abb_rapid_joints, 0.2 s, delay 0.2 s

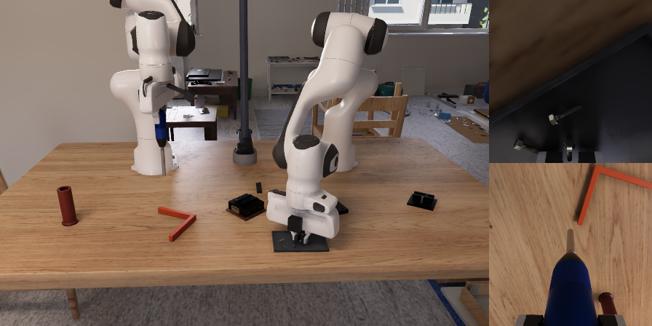R joints 14 -33 2 154 1 59 -65, 401 -260 309, -1 0 -100, 99 -17 0, 35. L joints 10 39 11 116 -16 26 0, 603 132 16, 1 0 -100, 56 83 0, 10. Camera 1541 -49 631, -92 3 -38, 3 100 0
T_ROB_R: MoveAbsJ [14.0,-33.2,2.3,154.3,1.3,59.1,-65.0], vmax, fine, tool0;
T_ROB_R: g_MoveTo 34.5;
T_ROB_L: MoveAbsJ [10.4,38.7,11.3,116.2,-16.1,26.5,0.1], vmax, fine, tool0;
T_ROB_L: g_MoveTo 10.0;

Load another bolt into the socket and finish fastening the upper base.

T_ROB_R: MoveAbsJ [14.0,-33.3,2.3,154.2,1.3,59.3,-65.0], vmax, fine, tool0;
T_ROB_R: g_MoveTo 0.0;
T_ROB_L: g_MoveTo 18.0;
